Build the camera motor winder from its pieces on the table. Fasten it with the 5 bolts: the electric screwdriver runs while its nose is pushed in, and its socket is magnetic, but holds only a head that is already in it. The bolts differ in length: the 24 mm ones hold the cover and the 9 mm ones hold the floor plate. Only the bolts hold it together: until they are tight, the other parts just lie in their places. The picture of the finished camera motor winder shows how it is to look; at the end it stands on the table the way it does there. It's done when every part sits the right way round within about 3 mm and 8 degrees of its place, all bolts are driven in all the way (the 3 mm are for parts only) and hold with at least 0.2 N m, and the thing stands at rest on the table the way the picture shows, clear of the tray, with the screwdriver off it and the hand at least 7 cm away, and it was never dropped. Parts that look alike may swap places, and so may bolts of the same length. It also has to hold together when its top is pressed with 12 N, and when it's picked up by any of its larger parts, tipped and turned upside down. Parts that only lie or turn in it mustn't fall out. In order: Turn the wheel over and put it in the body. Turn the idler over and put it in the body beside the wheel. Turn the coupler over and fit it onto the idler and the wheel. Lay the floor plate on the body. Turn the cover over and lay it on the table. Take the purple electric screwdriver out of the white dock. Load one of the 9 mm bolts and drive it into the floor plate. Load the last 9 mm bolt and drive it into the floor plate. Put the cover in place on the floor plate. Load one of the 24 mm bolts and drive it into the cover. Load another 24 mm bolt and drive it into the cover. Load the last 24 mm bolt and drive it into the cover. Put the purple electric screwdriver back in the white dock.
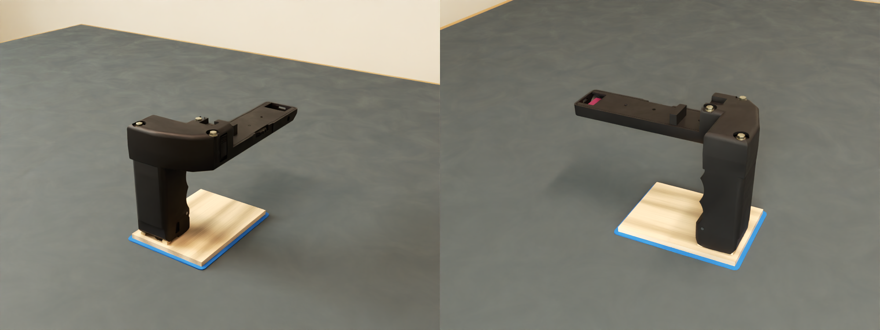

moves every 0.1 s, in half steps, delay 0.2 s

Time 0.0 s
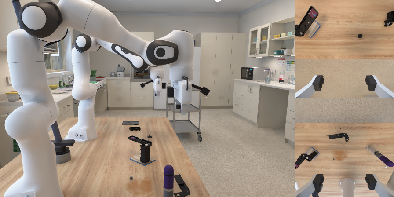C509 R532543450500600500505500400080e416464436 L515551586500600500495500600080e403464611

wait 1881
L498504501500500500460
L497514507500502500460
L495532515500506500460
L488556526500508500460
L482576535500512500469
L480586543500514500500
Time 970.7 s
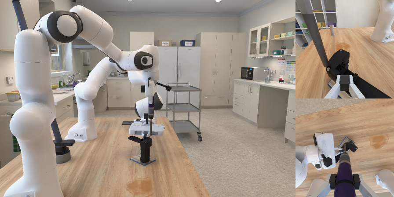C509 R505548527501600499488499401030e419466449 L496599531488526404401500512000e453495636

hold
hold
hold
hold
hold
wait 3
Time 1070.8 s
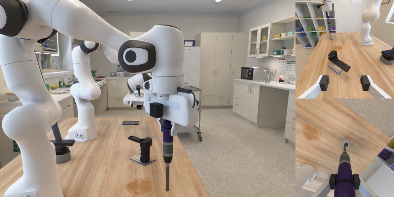C509 R516548396502600501554500416030e404463429 L483563577489526404401500512060e407464611

R499536498
R500536500
R500534500
R500538500
R500542500
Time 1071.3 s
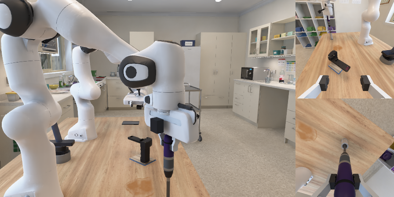C509 R516558395502600501554500416030e408463428 L483563577489526404401500512060e407464611

R500550500
R500554500
R500556500
R501550502
R499542503
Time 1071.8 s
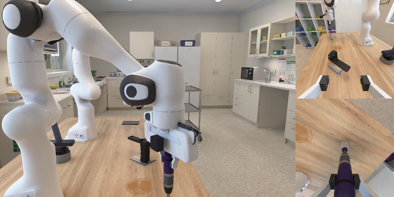C509 R516571395502600501554500416030e415464428 L483563577489526404401500512060e407464611

R498530501
R497520499
R499512498
R500508500
R500504500
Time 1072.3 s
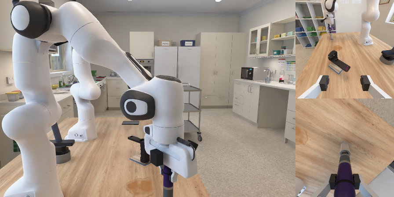C509 R516580395502600501554500416030e421466428 L483563577489526404401500512060e407464611

R500502500
hold
hold
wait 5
R500502500500498500530
hold
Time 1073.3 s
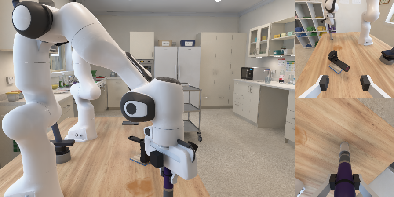C509 R516581395502600501554500416030e422466428 L483563577489526404401500512060e407464611

hold
hold
hold
R500492500
R499480498
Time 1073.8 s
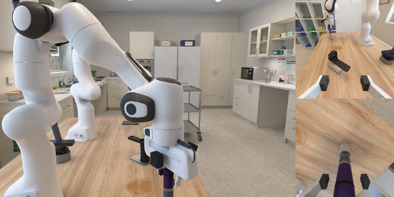C509 R516582395502600501555500416060e422466428 L483563577489526404401500512060e407464611

R500460500
R500446500
R500434500
R499436498
R501448497
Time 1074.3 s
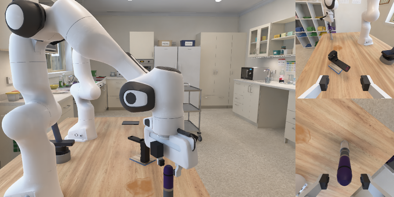C509 R516572395502600501555500417060e417465428 L483563577489526404401500512060e407464611

R499468498
R500484500
hold
hold
hold
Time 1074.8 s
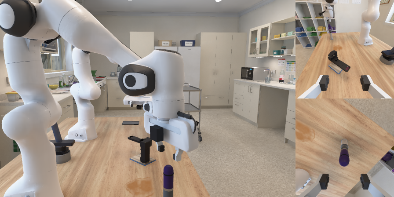C509 R516562394502600501555500416060e411464428 L483563577489526404401500512060e407464611

R500500500
hold
hold
hold
hold
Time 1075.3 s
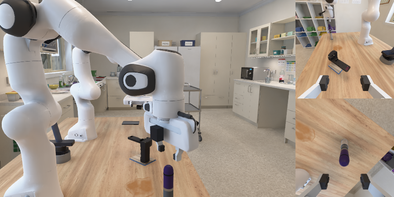C509 R516562394502600501555500417060e411464428 L483563577489526404401500512060e407464611

hold
hold
hold
hold
hold
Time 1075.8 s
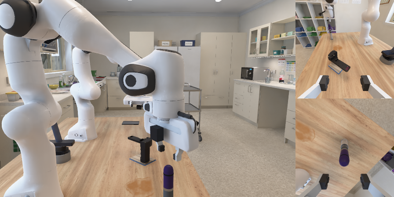C509 R516562394502600501555500416060e411464428 L483563577489526404401500512060e407464611

done
